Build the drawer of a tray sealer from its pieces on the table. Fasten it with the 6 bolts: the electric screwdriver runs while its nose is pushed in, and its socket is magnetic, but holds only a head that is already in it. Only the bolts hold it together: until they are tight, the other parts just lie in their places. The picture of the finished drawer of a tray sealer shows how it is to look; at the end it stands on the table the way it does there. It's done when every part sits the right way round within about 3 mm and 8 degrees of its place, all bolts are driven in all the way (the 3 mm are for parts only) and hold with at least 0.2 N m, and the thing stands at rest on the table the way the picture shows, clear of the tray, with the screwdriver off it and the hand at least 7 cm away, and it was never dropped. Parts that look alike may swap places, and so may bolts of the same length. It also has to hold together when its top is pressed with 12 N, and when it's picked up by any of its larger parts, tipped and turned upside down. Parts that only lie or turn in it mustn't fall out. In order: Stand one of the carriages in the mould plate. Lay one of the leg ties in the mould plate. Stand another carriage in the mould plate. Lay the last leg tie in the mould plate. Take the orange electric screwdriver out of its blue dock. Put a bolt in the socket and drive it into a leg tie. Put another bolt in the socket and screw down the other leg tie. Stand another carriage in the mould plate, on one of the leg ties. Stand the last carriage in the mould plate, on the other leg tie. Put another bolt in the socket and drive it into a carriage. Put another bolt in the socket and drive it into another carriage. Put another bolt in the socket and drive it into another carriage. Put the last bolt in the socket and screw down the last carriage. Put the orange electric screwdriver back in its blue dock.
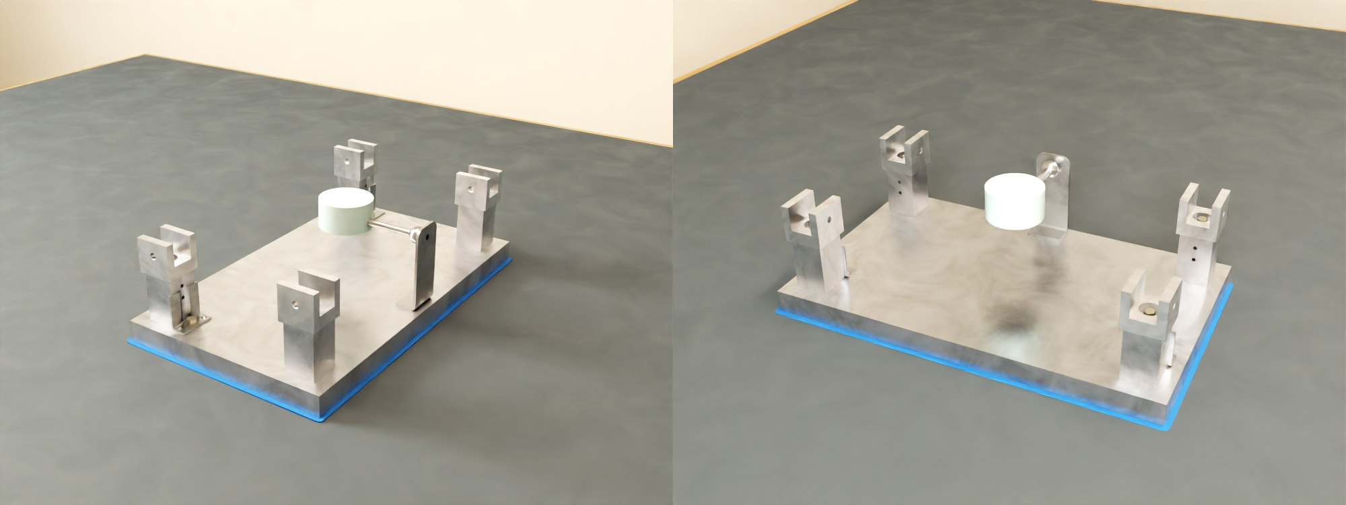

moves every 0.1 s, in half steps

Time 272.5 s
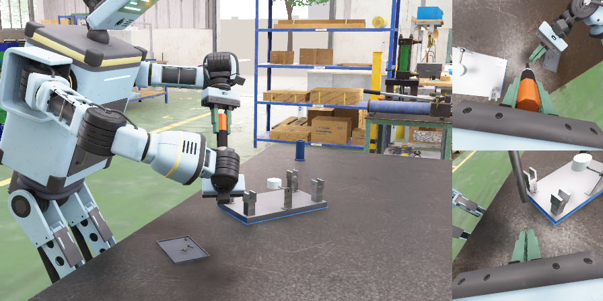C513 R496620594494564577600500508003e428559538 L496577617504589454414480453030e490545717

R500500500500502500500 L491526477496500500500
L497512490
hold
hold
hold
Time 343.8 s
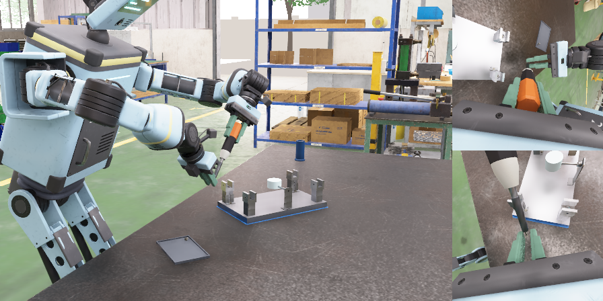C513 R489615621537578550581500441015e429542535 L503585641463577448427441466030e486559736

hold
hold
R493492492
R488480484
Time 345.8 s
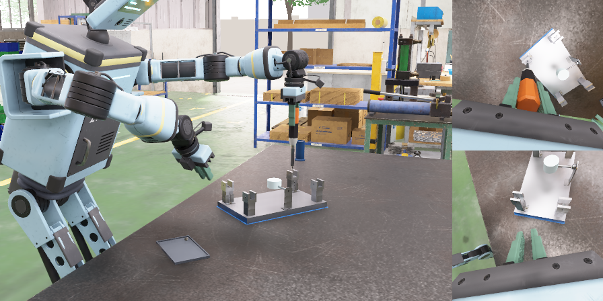C513 R486609617537578550581500441015e424537531 L558580678501600500459500409030e490534716

hold
L499498498
hold
hold
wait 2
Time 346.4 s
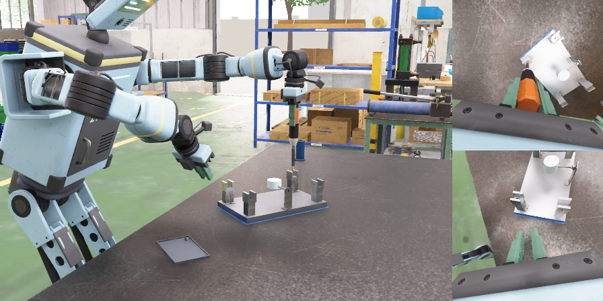C513 R485609617537578550581500441015e424537531 L558580678501600499459500409030e490534715

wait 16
L500500500
L500508500
L500516500
L500520500
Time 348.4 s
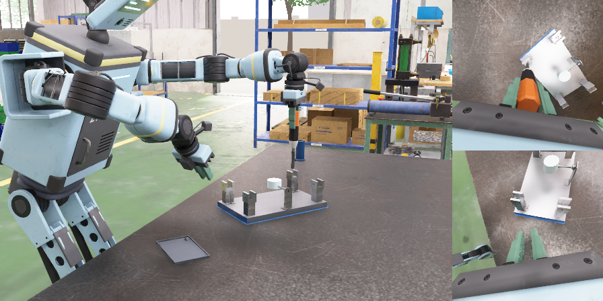C513 R485609617537578550581500441015e424537531 L558583678501600499458500409030e490535716

L500518500
L497514499
L497510499
L500508500
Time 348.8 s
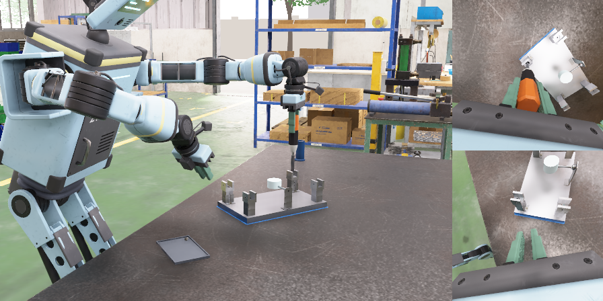C513 R485609617537578550581500441015e424537531 L558586678501600499459500409030e490537716

L500504500
L499502498
L500502500
hold
L500502500
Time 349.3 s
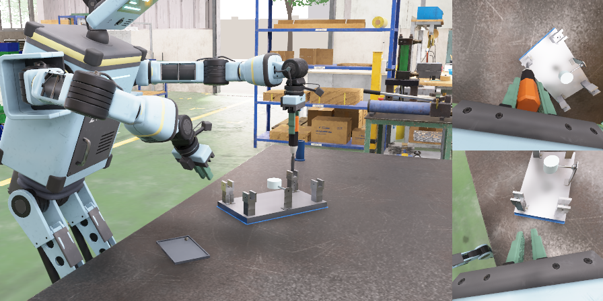C513 R485609617537578550581500441015e424537531 L558587678501600499459500409030e490538716

L500504500
hold
L500506500
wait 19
L502504499
L502502499
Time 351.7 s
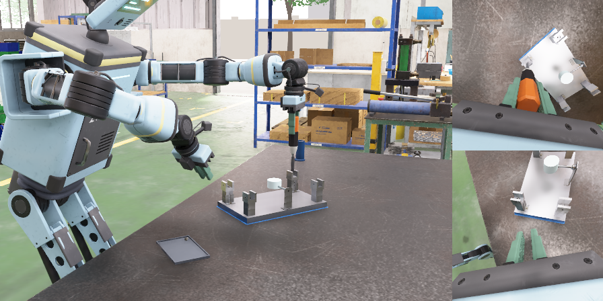C513 R485609617537578550581500441015e424537531 L558587678501600500459500409030e490538716

L502500499
hold
L503502501
L504502500
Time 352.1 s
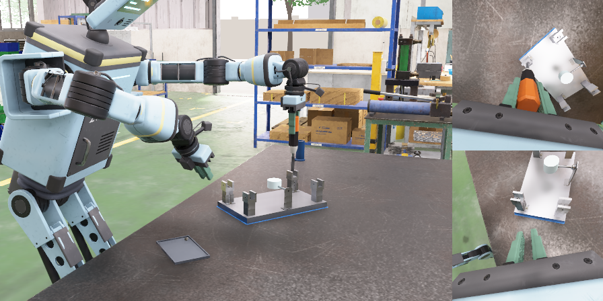C513 R485609617537578550581500441015e424537531 L558587678500600500458500409030e490538715

hold
hold
L501500502
L498498501
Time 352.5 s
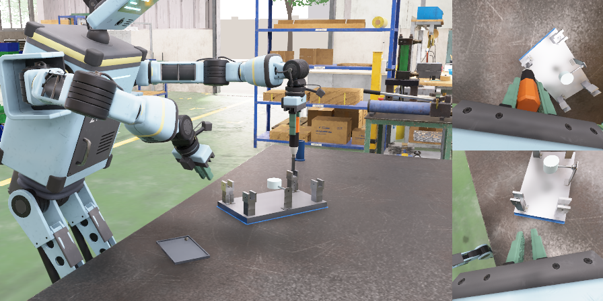C513 R486609617537578550581500441015e424537531 L558588678500600500458500409030e490538715

L497500499
hold
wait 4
L500498500
hold
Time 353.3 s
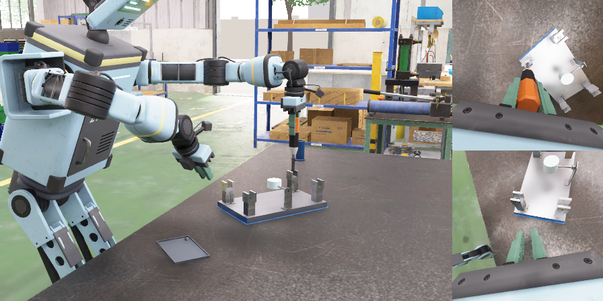C513 R485609617537578550581500441015e424537531 L558588678501600499459500409030e490538716

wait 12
L500502500
L500508500
L500512500
L500512500
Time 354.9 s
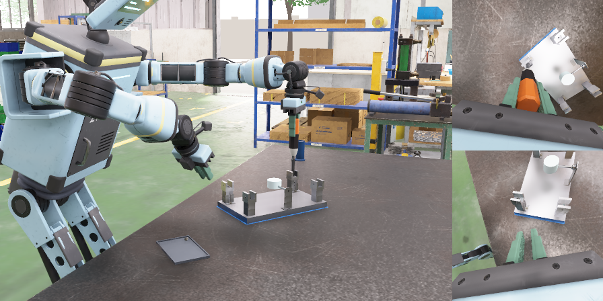C513 R485609617537578550581500441015e424537531 L558589678501600500459500409030e490539716

L500516500
hold
L500512500
hold
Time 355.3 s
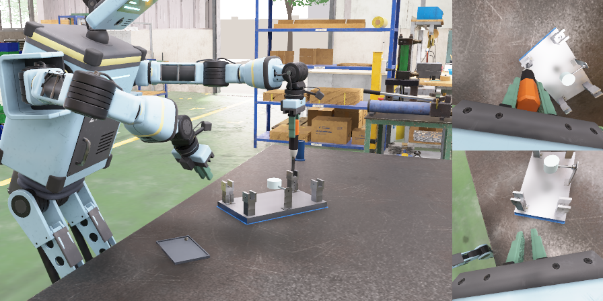C513 R485609617537578550581500441015e424537531 L558590678501600500459500409030e490539716

L500514500
hold
hold
hold
